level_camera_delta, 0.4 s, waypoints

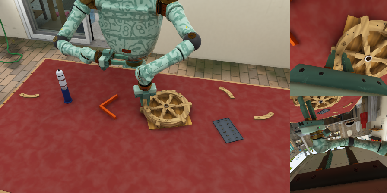R -114 723 1061, 97 0 -23, 23 1 97, 42. L -8 912 932, 0 100 4, 99 0 16, 22. Base. Camera 985, -1 68 73, 100 1 0

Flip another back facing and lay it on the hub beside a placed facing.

R500500500500500500500 L500503499497502500478 B500500500
